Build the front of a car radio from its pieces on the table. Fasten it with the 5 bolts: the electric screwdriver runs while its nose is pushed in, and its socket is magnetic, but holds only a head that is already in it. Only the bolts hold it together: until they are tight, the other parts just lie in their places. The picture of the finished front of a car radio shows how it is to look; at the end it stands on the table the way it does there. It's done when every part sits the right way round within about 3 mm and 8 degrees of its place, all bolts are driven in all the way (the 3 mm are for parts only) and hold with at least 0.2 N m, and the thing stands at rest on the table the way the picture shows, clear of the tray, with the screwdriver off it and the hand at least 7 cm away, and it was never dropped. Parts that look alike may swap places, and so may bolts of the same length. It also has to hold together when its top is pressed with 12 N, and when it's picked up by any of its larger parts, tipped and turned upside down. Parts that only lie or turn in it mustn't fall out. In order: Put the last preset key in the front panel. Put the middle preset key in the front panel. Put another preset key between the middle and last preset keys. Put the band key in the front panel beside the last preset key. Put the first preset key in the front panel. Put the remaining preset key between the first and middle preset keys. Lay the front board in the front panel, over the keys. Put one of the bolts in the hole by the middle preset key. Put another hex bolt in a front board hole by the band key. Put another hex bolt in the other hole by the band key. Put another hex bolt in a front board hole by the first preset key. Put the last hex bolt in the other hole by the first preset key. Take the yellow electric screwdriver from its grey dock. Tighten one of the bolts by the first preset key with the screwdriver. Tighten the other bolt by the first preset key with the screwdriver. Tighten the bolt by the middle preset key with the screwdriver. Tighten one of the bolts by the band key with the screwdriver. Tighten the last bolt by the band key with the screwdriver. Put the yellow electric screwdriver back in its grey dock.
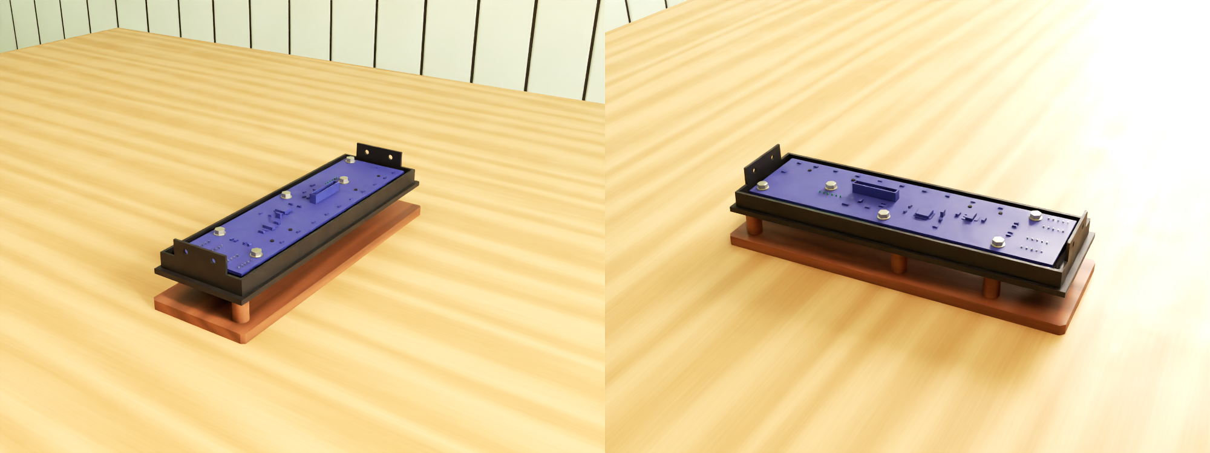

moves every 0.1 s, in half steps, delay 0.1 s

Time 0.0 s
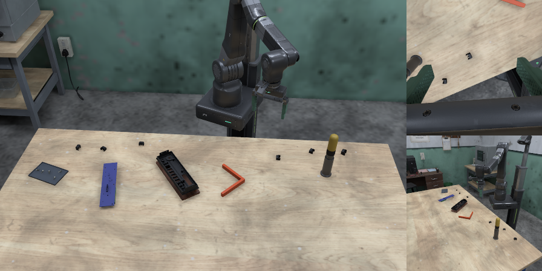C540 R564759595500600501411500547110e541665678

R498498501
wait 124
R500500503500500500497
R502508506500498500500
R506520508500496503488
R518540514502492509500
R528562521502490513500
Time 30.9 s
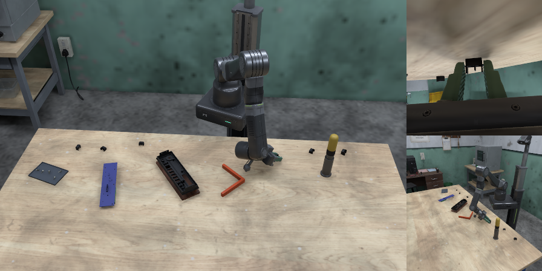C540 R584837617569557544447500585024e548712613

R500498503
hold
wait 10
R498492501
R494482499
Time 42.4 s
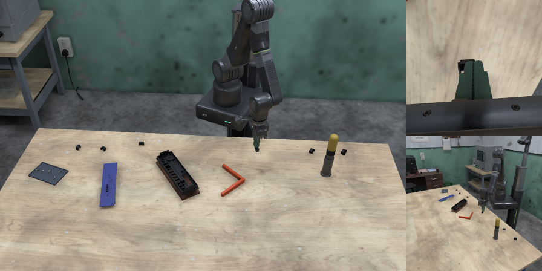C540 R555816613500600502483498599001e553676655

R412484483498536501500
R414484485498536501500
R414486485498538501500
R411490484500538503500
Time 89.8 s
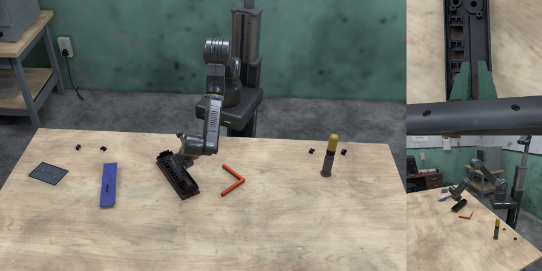C540 R475819588474586544584497554009e515701620

R597480537504468495500
R598482534504466495500
R598484534501466494500
R597486537501464494505
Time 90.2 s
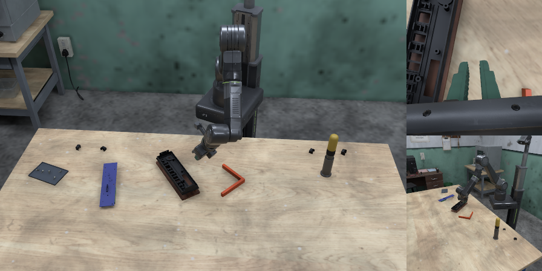C540 R496815595467586538569494572014e530691628

R597488537501464494500
R596492538501464494500
R592496536502462493500
R588498534501462494504
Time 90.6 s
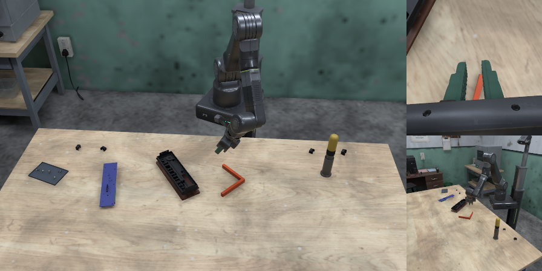C540 R517812603461587529546492588019e544685637

R587500533501464494500
R588500534500464493503
R588502534500462493500
R587502533500462493500
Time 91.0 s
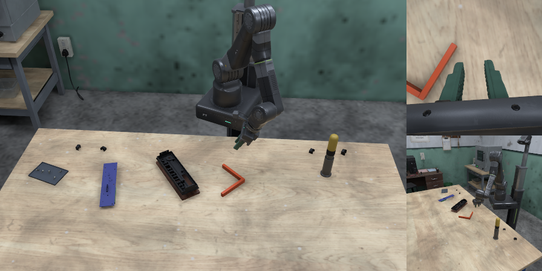C540 R537812610457589517518490598026e556681647

R588504531500464493500
R590506530500464493504
R590510533500464493500
R590514533500464490503
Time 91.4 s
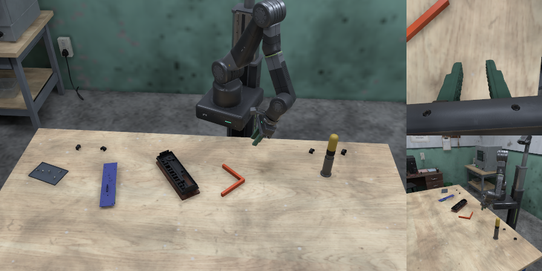C540 R556813617458591504489490599030e566680656

R592518533500462490500
R594520532500464490500
R596520535500466490500
R597522537500466490504
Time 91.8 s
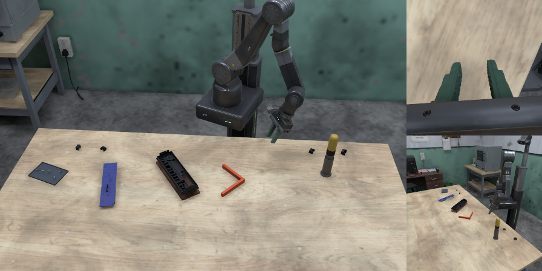C540 R576817625464593493462492592033e576681665

R597524537502468489500
R596526535500470487500
R594524532500472487500
R584522529500476490503
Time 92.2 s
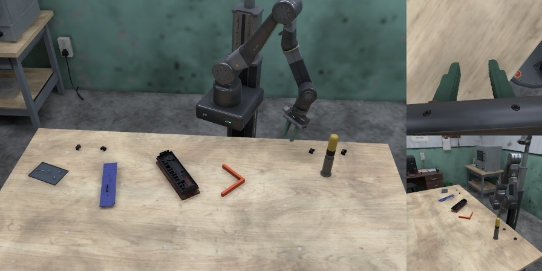C540 R598822633473595485440496580037e587684672

R563516521501482492500
R538510511501490494500
R518504504500496497500
hold
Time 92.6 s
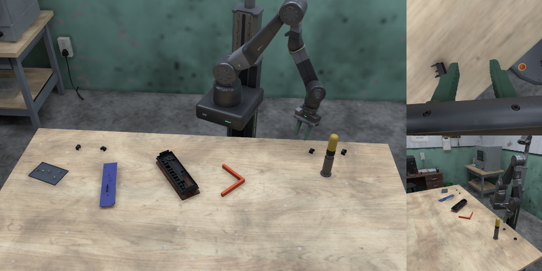C540 R612826638481596482429499571040e593687676

hold
hold
R497500500
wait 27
R497498500
R499488498500498497500
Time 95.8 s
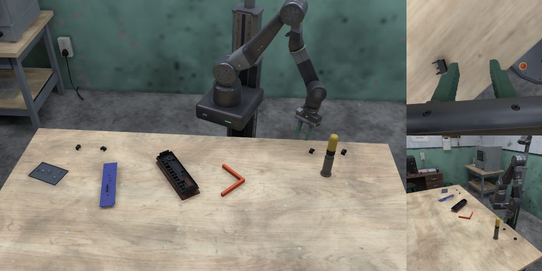C540 R612826638481597482429499570040e593687677

R500472497499496496500
R499448498497494492500
R497426500494492489500
R499408498495490486500
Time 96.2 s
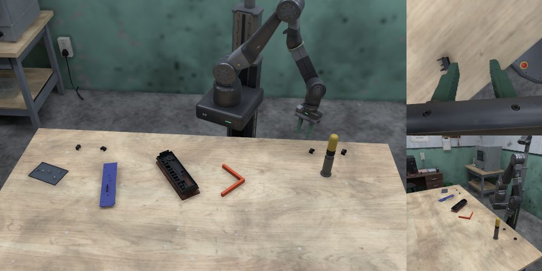C540 R613820638485597481427502568040e588683678

R502398496496486488500
R505394494496480491500
R507394492496474495500
R510404493498470501500
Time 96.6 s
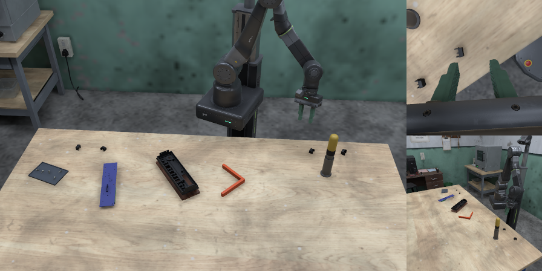C540 R613799637496597476421512560040e569671686

R512418493499466506500
R514434492503464510500
R511446492505464514500
R508460491507466512500
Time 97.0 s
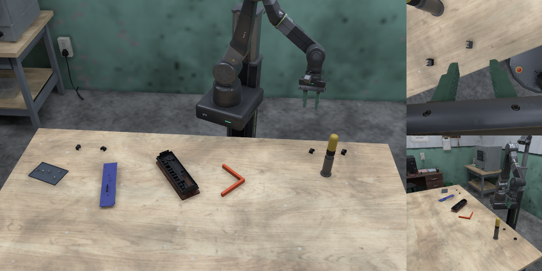C540 R616780636499597476408509538040e557666690

R507472492508466514500
R506482491509466516500
R507488492512468516500
R505494494515470516500
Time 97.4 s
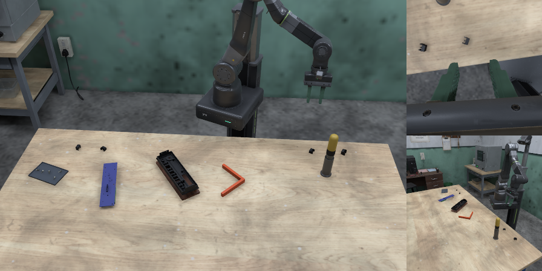C540 R619773634495598481401497512040e558667689

R505500494515470516500
R504506492516470515500
R504510492518470517500
R504514492519472516500
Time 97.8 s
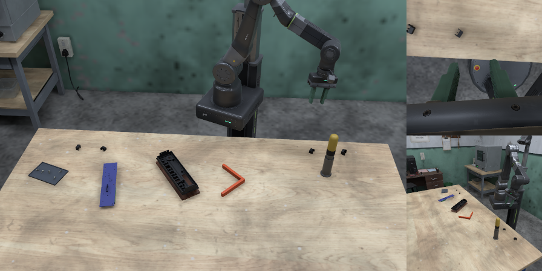C540 R620773632486599490402485488040e564669685

R504520495521472514500
R505524496521472514500
R506528495522474513500
R506534495522474513500
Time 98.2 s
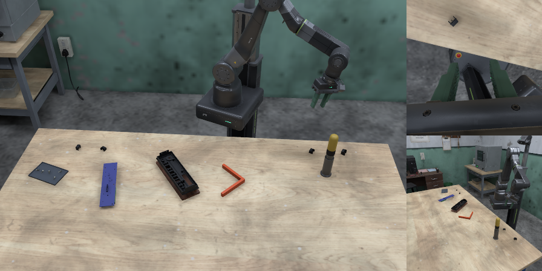C540 R622777631476597501409478464040e573674680

R505540494524474512503
R504544495526476511500
R504550495527478512500
R504556495527478512500
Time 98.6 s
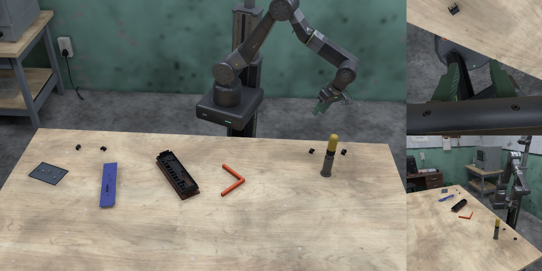C540 R623786630465593513421478443040e584682672

R504560495528478511496
R504568495530480510500
R504578495530480510500
R503590498527484510500
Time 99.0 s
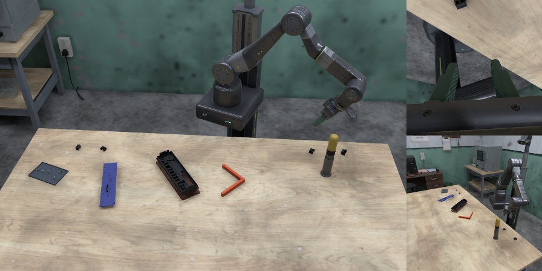C540 R625799628454585526433486427039e596695663

R502596499524488509500
R500596497520490510500
R500592497517492510500
R499570498515494506500
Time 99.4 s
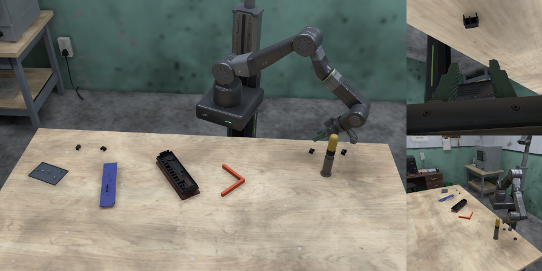C540 R626820628445575536442496419039e608714655

R497544500510496503500
R497520500
hold
hold
